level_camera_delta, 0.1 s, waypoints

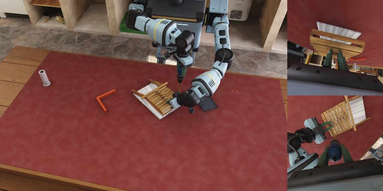R 172 952 1038, 0 100 0, -45 0 89, 36. L 119 1138 993, -43 71 56, -79 0 -61, 17. Base. Camera 1241, -2 74 67, 100 3 0

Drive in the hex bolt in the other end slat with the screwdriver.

R501500497500500500490 L500500501500500501493 B500500500
